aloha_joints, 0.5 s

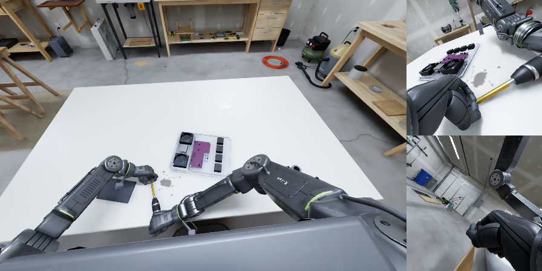R joints 44 3 -125 76 40 21 7, 176 192 754, -22 59 -78, -13 78 62, 0, tips 29 55 86, 17 34 54, 5 31 57, -7 25 56, -18 24 54. L joints 9 42 -31 84 85 -66 -56, 375 214 758, -30 -13 -94, -39 92 0, 0, tips 14 -34 89, 16 -45 91, 6 -37 54, -9 -36 48, -19 -35 43. Torso joints 793. Base. Head -6 54. Camera 126 -6 1454, 58 -6 -81, -10 -99 0
[0.165, 0.728, -0.545, 1.473, 1.488, -1.149, -0.986, 0.00, 0.014, -0.034, 0.089, 0.016, -0.045, 0.091, 0.006, -0.037, 0.054, -0.009, -0.036, 0.048, -0.019, -0.035, 0.043, 0.771, 0.060, -2.176, 1.330, 0.706, 0.375, 0.127, 0.00, 0.029, 0.055, 0.086, 0.017, 0.034, 0.054, 0.005, 0.031, 0.057, -0.007, 0.025, 0.056, -0.018, 0.024, 0.054, 0.793, 0.000, 0.000, 0.000, -0.104, 0.942]

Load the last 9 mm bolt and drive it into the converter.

[0.158, 0.729, -0.546, 1.477, 1.487, -1.146, -0.986, 0.00, 0.016, -0.036, 0.089, 0.016, -0.041, 0.089, 0.006, -0.038, 0.053, -0.009, -0.036, 0.048, -0.018, -0.035, 0.043, 0.778, 0.063, -2.182, 1.344, 0.705, 0.372, 0.131, 0.00, 0.029, 0.055, 0.086, 0.017, 0.040, 0.048, 0.004, 0.039, 0.045, -0.008, 0.035, 0.044, -0.019, 0.035, 0.040, 0.793, 0.000, 0.000, 0.000, -0.104, 0.943]
